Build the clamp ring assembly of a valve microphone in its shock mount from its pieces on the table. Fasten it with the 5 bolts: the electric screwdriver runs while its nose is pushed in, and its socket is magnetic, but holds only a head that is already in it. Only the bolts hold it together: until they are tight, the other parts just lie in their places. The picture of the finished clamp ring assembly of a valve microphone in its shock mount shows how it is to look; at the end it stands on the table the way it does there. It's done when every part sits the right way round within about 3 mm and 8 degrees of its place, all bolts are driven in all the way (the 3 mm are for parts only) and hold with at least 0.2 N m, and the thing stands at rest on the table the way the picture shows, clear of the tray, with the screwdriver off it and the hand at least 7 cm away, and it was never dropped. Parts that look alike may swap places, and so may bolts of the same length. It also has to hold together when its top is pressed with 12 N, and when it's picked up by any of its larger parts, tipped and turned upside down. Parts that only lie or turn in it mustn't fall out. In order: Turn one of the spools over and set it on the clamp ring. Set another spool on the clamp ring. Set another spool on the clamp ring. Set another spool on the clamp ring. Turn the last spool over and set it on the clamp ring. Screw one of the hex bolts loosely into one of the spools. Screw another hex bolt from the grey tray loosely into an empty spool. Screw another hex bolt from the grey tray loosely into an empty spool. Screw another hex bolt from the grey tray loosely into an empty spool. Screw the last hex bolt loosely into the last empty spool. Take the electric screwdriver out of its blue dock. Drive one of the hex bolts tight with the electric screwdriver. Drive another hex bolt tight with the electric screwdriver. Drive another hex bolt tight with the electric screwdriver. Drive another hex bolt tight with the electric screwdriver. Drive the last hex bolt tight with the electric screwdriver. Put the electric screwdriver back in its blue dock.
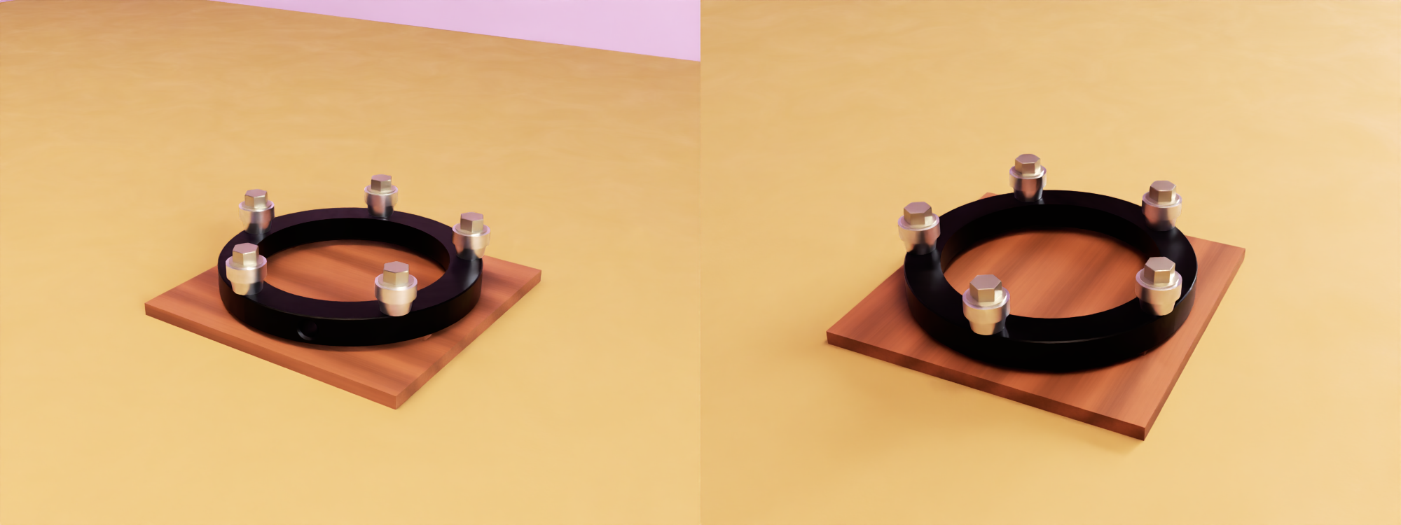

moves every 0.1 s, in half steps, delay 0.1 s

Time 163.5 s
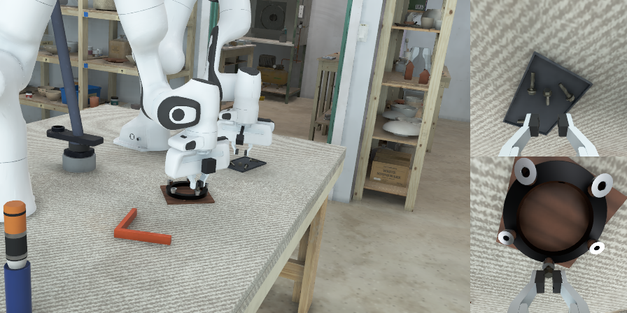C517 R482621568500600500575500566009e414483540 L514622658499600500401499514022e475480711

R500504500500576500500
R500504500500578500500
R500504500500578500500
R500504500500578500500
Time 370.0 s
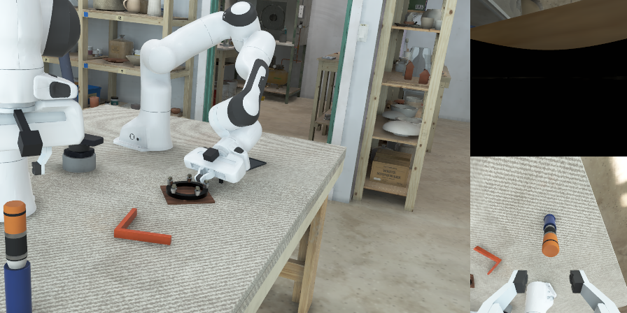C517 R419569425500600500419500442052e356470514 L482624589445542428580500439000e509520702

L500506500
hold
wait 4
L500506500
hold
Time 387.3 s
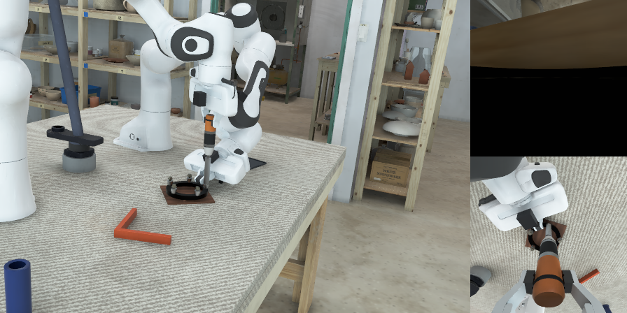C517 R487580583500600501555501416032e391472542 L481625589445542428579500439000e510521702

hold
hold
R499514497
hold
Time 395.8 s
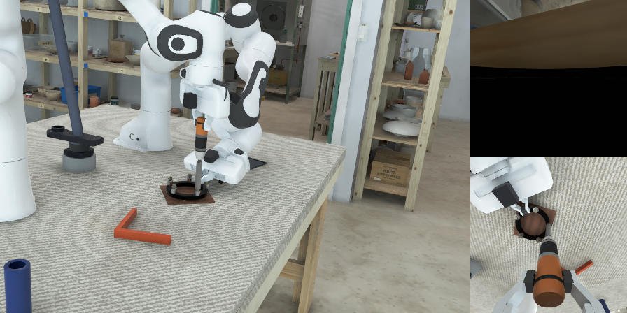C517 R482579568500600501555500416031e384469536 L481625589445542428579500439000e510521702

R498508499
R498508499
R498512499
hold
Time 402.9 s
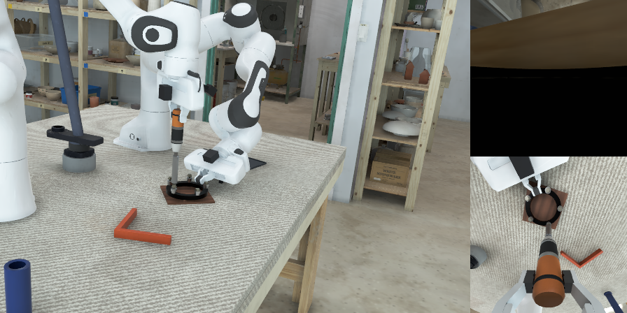C517 R466575568500600500555500416032e369467532 L481625589445542428579500439000e509521702

R498510499
R496510498
R496510498 L500510500
hold
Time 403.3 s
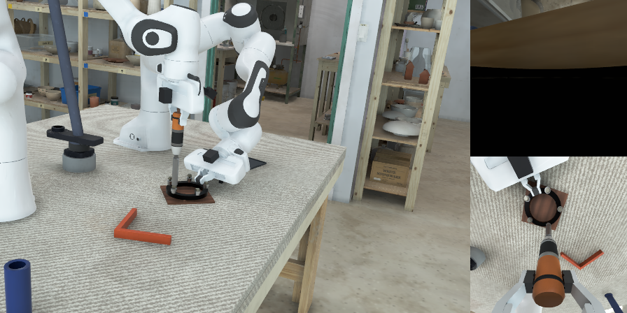C517 R466577568500600501555500416032e369467532 L481625589445542428579500439000e509521702

hold
hold
R498508499 L501508503
hold
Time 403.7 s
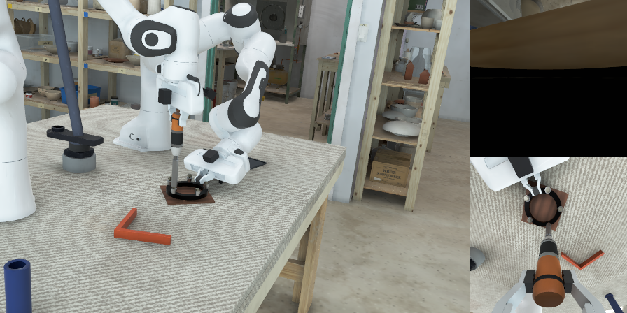C517 R466578568500600501555500416032e370467532 L481625589445542428579500439000e510521702

R498506499
R498508499 L500508500
hold
R498506499
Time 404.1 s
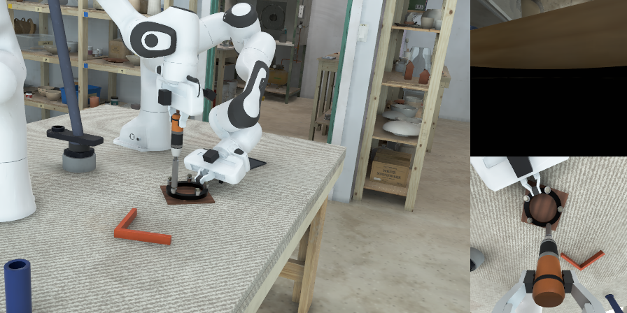C517 R466578568500600501555500416032e370467532 L481625589445542428579500439000e509521702

hold
hold
L500510500
hold
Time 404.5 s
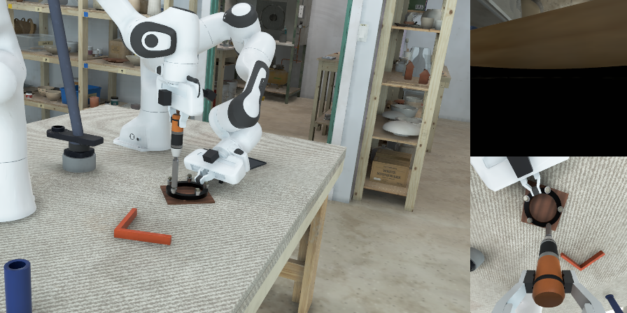C517 R466578568500600501555500416032e370467533 L481625589445542428579500439000e509521702

Re502500510
R498508499
L501508503
R498510499
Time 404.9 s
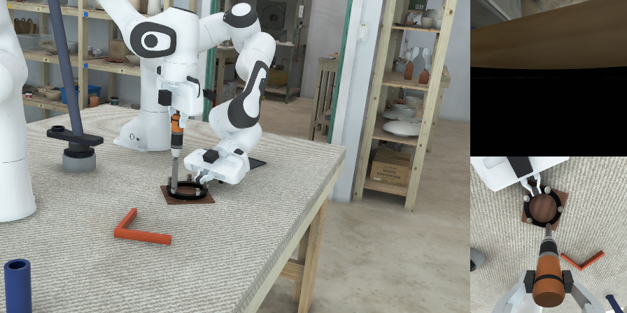C517 R466578568500600501555501416032e370467534 L481625589445542428579500439000e510521702

R498510499
R496512498 L500508500
hold
R498512499 L500510500
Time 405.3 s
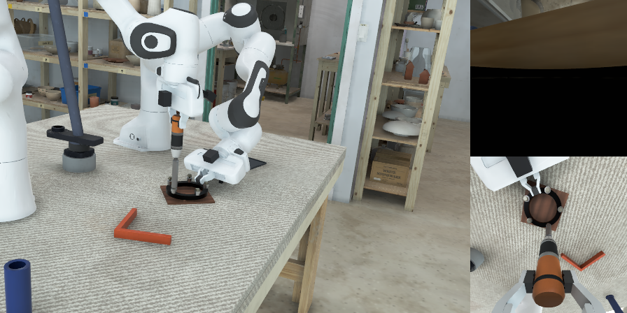C517 R466579568500600501555501416032e370467534 L481625589445542428579500439000e509521702

hold
R498512499
R496512498
R496514498
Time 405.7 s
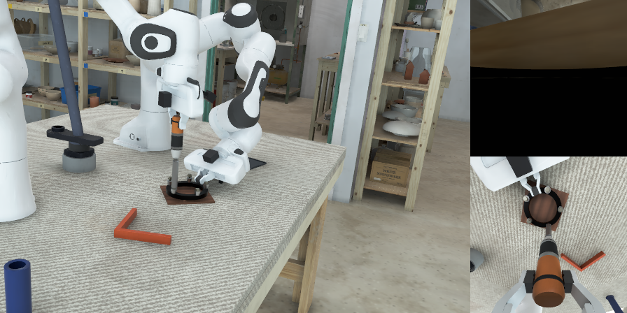C517 R466579568500600501555501416032e370467534 L481625589445542428579500439000e510521702

L502508501
hold
hold
R496514498 L499508502
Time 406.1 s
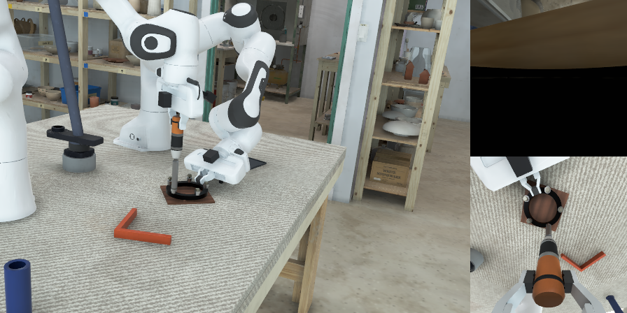C517 R466580568500600501555501416032e371467534 L482625589445542428579500439000e509521702

hold
hold
R496514498 L500510500
hold
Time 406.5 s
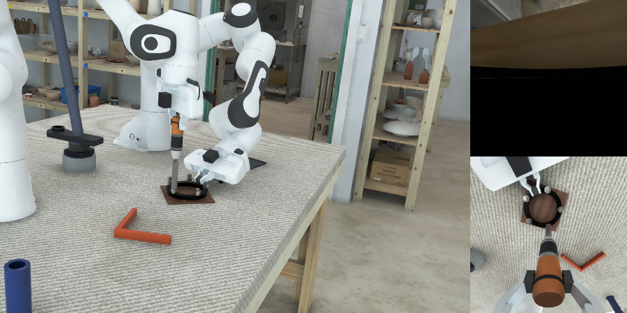C517 R466580568500600501555501416032e371467534 L481625589445542428579500439000e509521702

hold
R498514499
L501508503
R496514498
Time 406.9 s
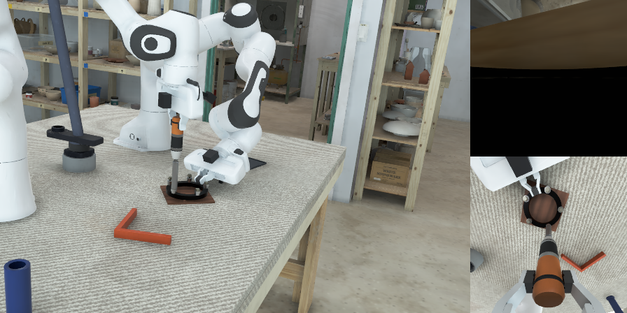C517 R466580568500600501555501416032e371467534 L481625589445542428579500439000e510521702

hold
L500508500
R496514498
L500510500
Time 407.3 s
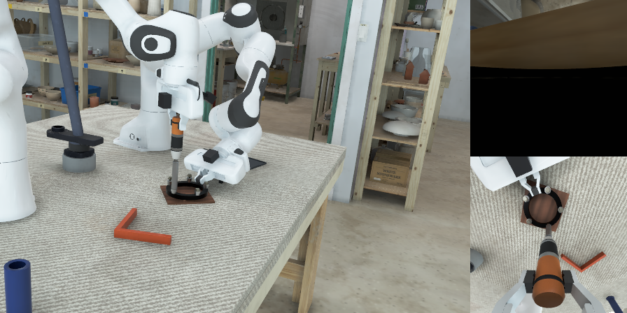C517 R466580568500600501555501416032e371467534 L481625589445542428579500439000e509521702

hold
hold
hold
hold
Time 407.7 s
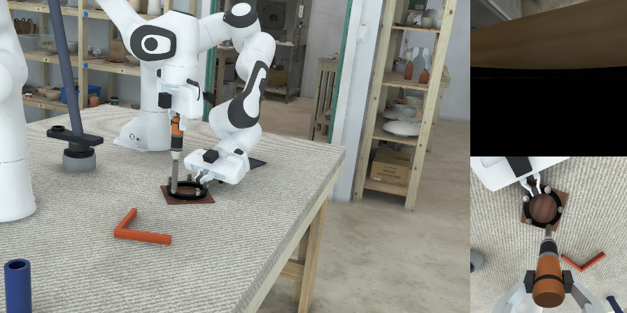C517 R466580568500600501555500416032e371467534 L481625589445542428579500439000e510521702

Re506500511 L502508501
hold
R496510498
R496500498 L499508502
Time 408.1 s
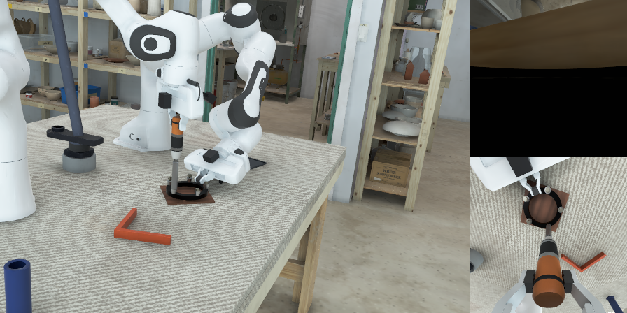C517 R466580568500600501555501416032e371467535 L482625589445542428579500439000e509521702

R496490500
R497480501
R497474507 L500510500
R493466523
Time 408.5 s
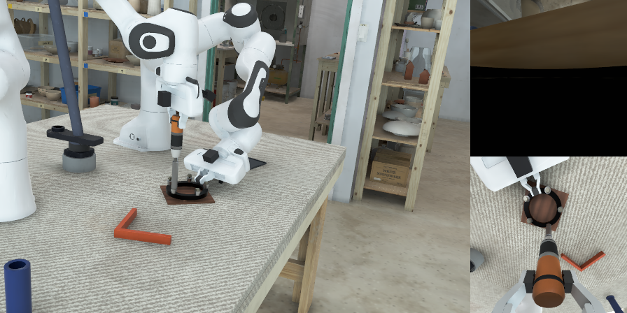C517 R466578568501600501555500416032e369467535 L481625589445542428579500439000e509521702

R489474543
R484488557
R484500559 L501508503
R485502550
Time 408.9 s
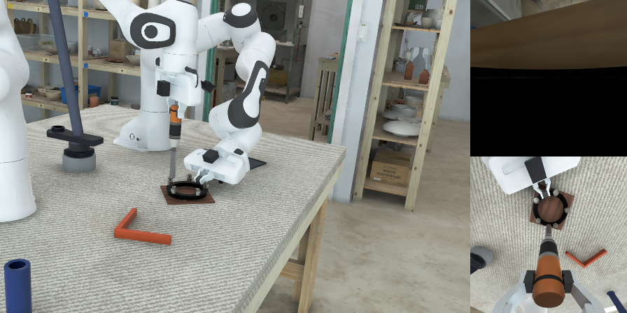C517 R464574576500600500555500416032e366467535 L481625589445542428579500439000e510521702

R491500533
R497498516
L500508500
R500498500
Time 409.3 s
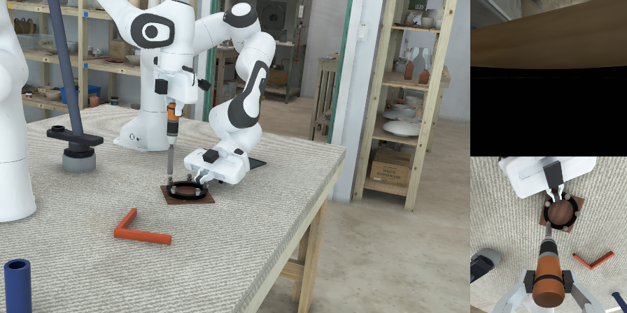C517 R461574584500600500555500416032e367467536 L481625589445542428579500439000e509521702

hold
hold
hold
hold
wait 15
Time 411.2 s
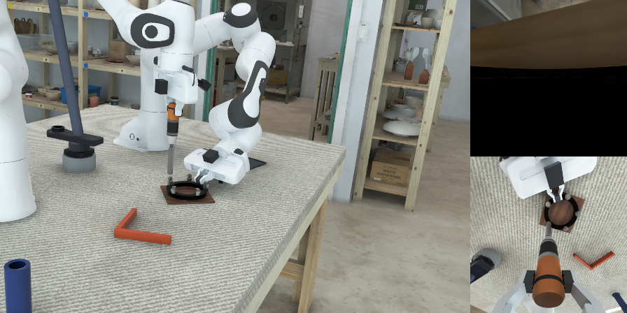C517 R461574584500600500555500416032e367467536 L481625589445542428579500439000e509521702

hold
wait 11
R502502501
R504508502
R504510502 L502510501
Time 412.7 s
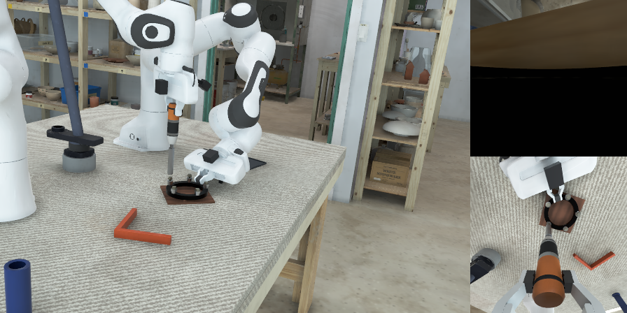C517 R462575584500600500555500416032e368467536 L481625589445542428579500439000e509521702

R500510500
R498508499
R498508499
R498506499
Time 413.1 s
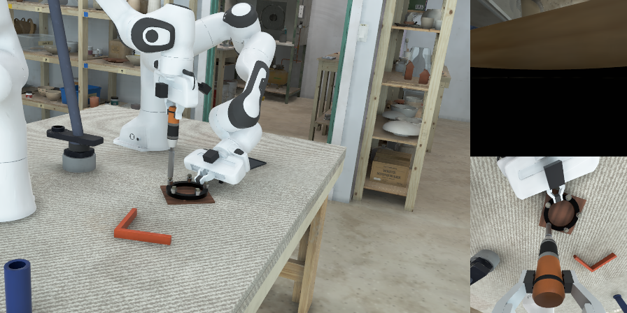C517 R462577584500600500555500416032e369468537 L481625589445542428579500439000e509521702

R498508499
hold
R498508499
hold
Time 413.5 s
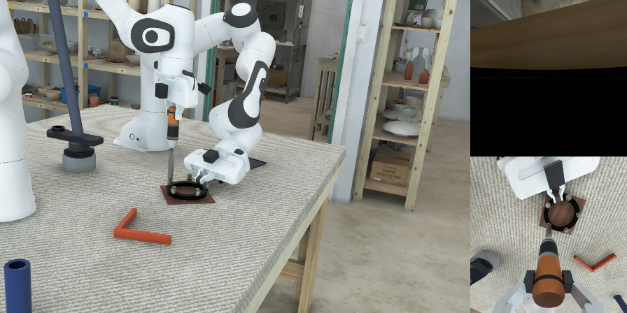C517 R462577584500600501555500416032e369468537 L481625589445542428579500439000e509521702

R498508499
R498508499
hold
R498510499
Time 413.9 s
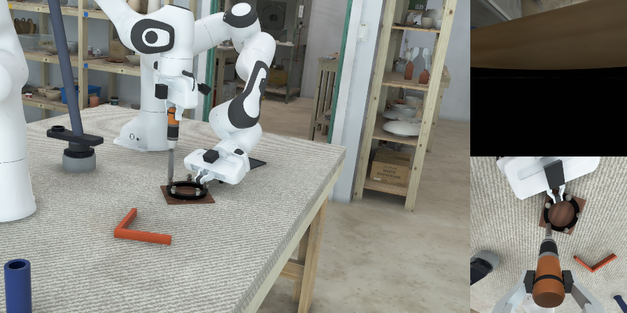C517 R462577584500600500555500416032e369468537 L481625589445542428579500439000e509521702

hold
hold
hold
L499508502
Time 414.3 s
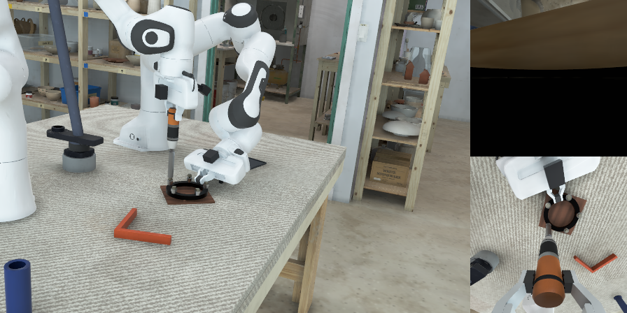C517 R462578584500600501555500416032e370468537 L481625589445542428579500439000e509521702

hold
hold
L502510501
hold
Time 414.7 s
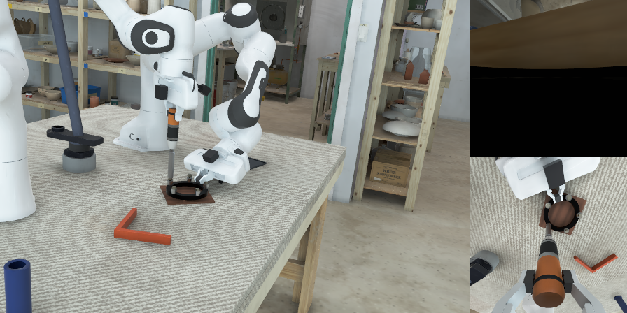C517 R462578584500600501555500416032e370468537 L481625589445542428579500439000e509521702

R496508498
hold
R498508499 L500508500
R498508499
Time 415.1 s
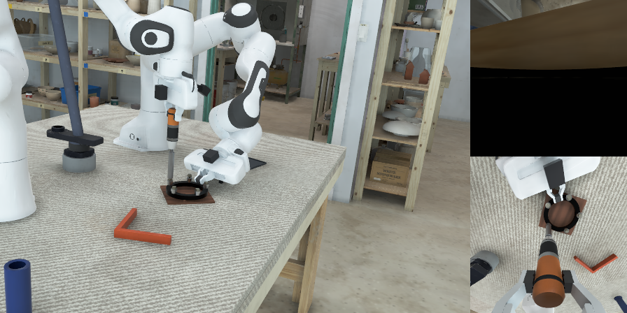C517 R461578584500600501555500416032e370468537 L481625589445542428579500439000e509521702

hold
R496508498
hold
R498510499 L501510503
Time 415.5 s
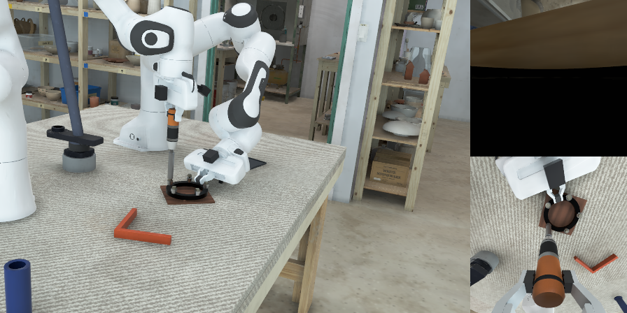C517 R461578584500600501555500416032e370468537 L481625589445542428579500439000e509521702

hold
hold
hold
L500510500
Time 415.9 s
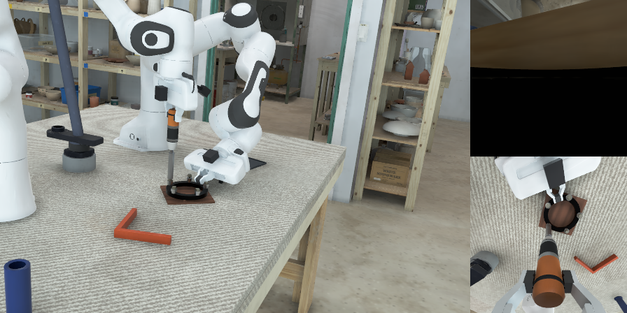C517 R461579584500600501555500416032e370468537 L481625589445542428579500439000e509521702

hold
L500508500
R498502499
R498508499
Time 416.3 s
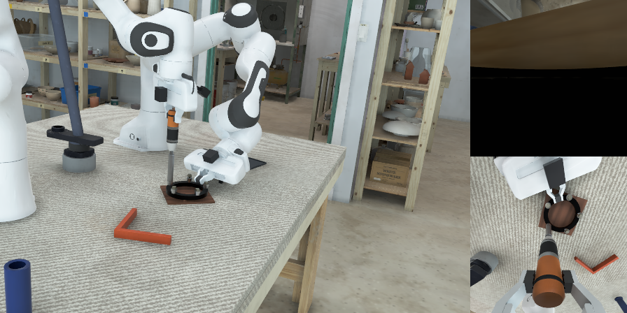C517 R461579584500600501555500416032e370468537 L481625589445542428579500439000e509521702

R498510499
R498510499
L502510501
R499510497
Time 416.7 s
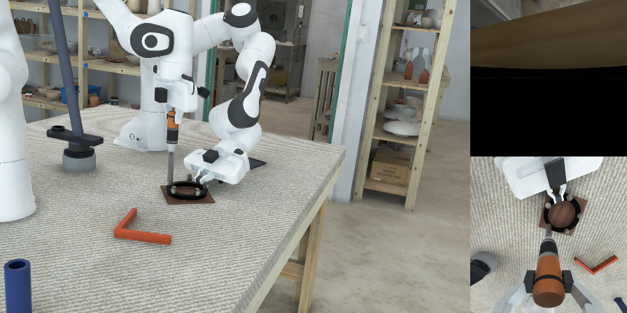C517 R461580584500600500556500417032e371468537 L481625589445542428579500439000e509521702

hold
R498510499
R496510498
R496512498
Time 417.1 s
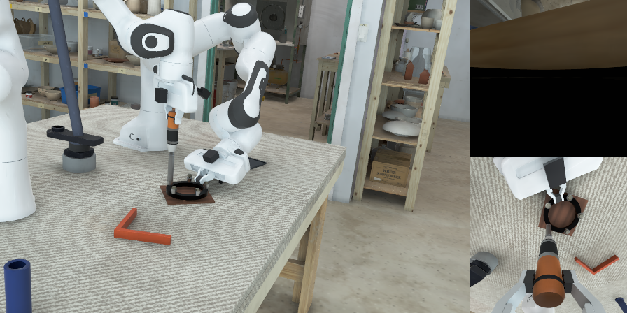C517 R461580584500600501555500416032e371468537 L481625589445542428579500439000e510521702

hold
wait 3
R498512499
hold
hold
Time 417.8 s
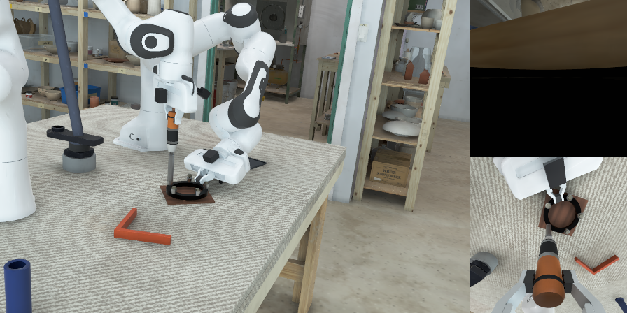C517 R461580584500600501555500416032e371468537 L481625589445542428579500439000e510521702

hold
hold
hold
hold
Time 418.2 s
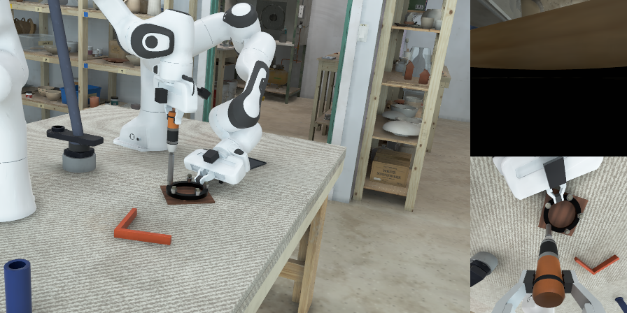C517 R462580584500600500555500416032e371468538 L481625589445542428579500439000e510521702

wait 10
R497506496e498500508
R497498496
R496486498
R498478499
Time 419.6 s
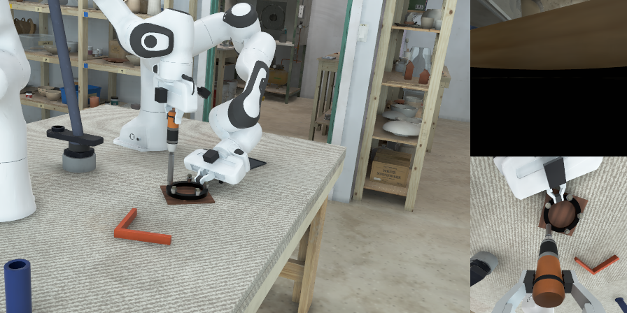C517 R461579584500600501555501416032e370468538 L481625589445542428579500439000e509521702

R510472507 L499508502
R526472519
R543482531
R551494537 L502510501
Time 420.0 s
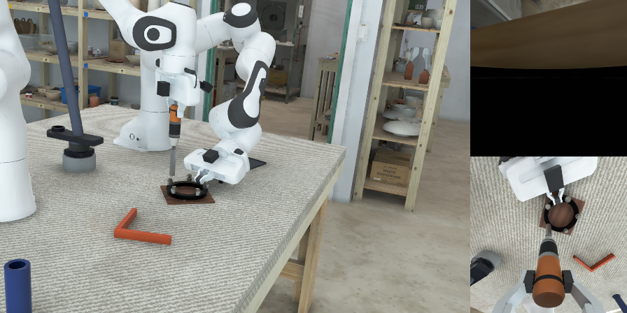C517 R464575585500600500555500416032e370468538 L481625589445542428579500439000e510521702

R548500534
R540502528
R525500516
R510500507
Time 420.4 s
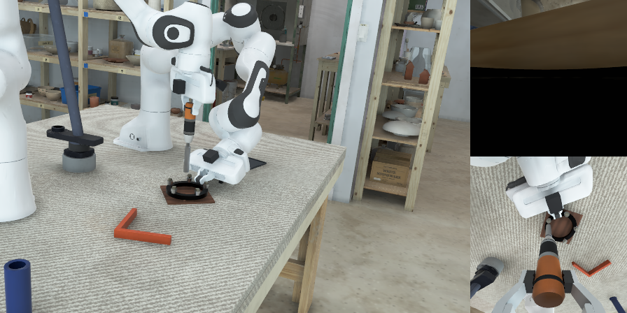C517 R473574592499600500555500416032e381469540 L481625589445542428579500439000e509521702

L499508502
hold
hold
R500498500
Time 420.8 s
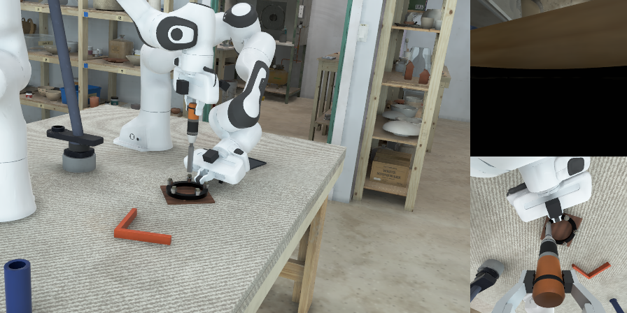C517 R475575593500600500555500416032e383469540 L481625589445542428579500439000e509521702

L502510501
hold
hold
hold
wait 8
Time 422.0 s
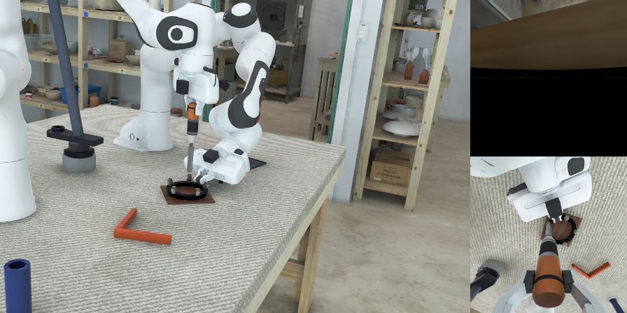C517 R475575593500600500555500416032e383469540 L481625589445541428579500439000e509521702

hold
hold
hold
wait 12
R500502500
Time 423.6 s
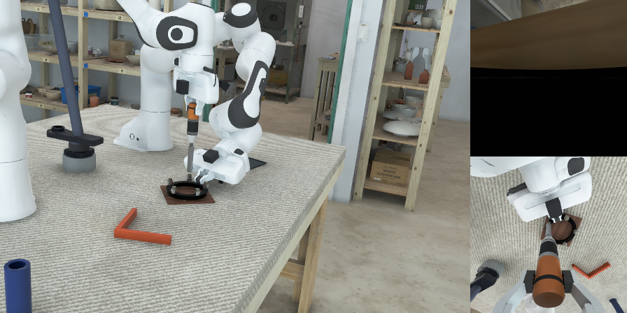C517 R475575593500600500555500416032e383469540 L481625589445541428579500439000e509521702

R502506501
R502510501
R500512500
R499512497
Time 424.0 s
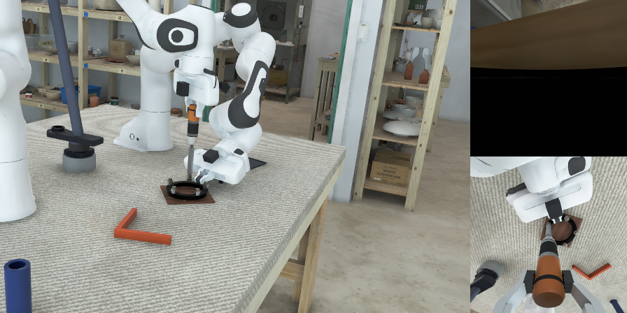C517 R475576593500600500555500416032e384470541 L481625589445541428579500439000e509521702

R497512496
R496510498
R498506499
R498508499
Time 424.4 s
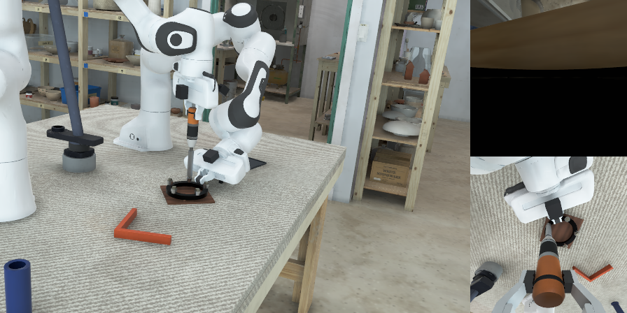C517 R475578593500600501555500416032e384470541 L481625589445542428579500439000e509521702

R498510499
hold
R496508498
R496508498
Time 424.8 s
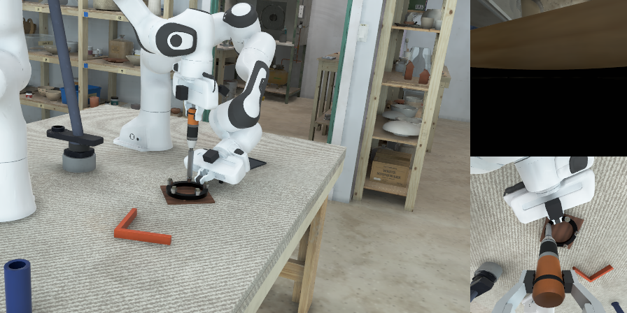C517 R475579593500600501555500416032e385470541 L481625589445542428579500439000e509521702

R498510499
R498510499
hold
hold
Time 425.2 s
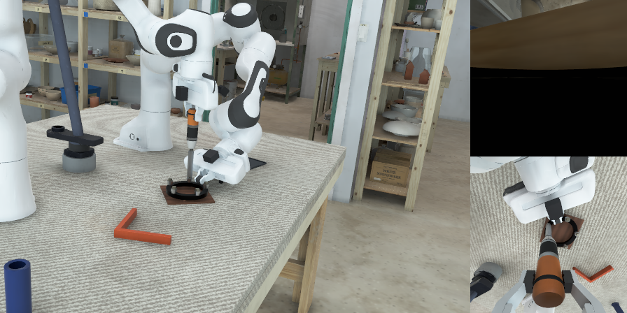C517 R474579593501600501555500416032e385470541 L481625589445542428579500439000e509521702

hold
hold
hold
hold
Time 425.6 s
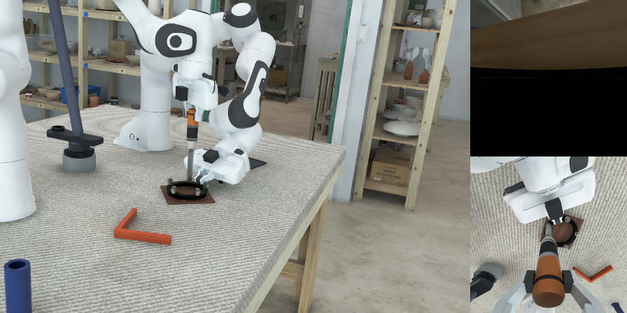C517 R474579593501600501555500416032e385470541 L481625589445542428579500439000e509521702

hold
R498510499
R498512499
hold
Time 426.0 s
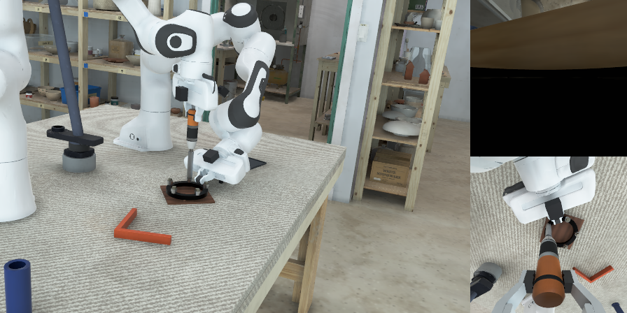C517 R475579593500600501555500416032e385470541 L481625589445542428579500439000e509521702

R496510498
R496512498
hold
R498512499
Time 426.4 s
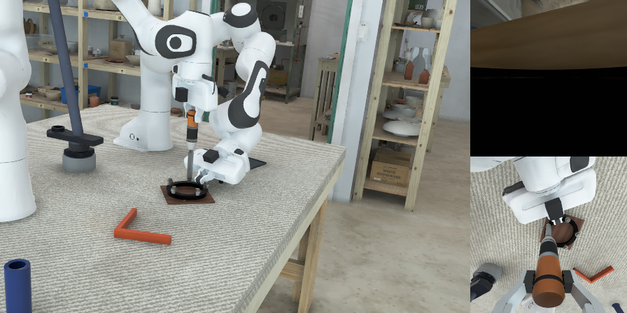C517 R474580593501600501555500416032e385470541 L481625589445542428579500439000e509521702

hold
R496512498
R496512498
hold
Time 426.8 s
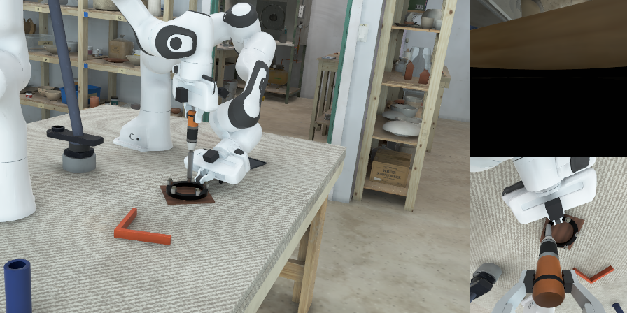C517 R474580593501600501555500416032e385470541 L481625589445542428579500439000e509521702

R498514499
hold
hold
hold
